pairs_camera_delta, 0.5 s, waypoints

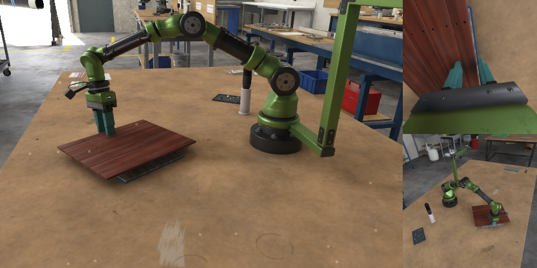R -299 -13 1055, 9 95 30, -73 -14 67, 38. Camera 459, 2 -92 -40

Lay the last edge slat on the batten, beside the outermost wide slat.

position x=-1 y=-5 z=-1 grip=-5
